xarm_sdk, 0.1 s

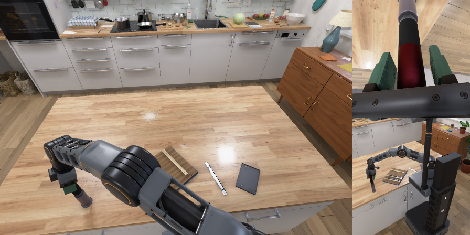R 363 553 195, -14 22 -97, -85 -53 0, 54. Base. Camera 23 161 829, 73 -5 -68, -7 -100 0
arm.set_servo_cartesian([362.9, 553.3, 194.5, -179.9, 15.0, -58.1])
arm.set_gripper_position(486)
base.move(0.0, 0.0, 0.0)

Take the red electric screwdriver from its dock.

arm.set_servo_cartesian([362.9, 553.3, 194.6, -179.9, 15.0, -58.1])
arm.set_gripper_position(125)
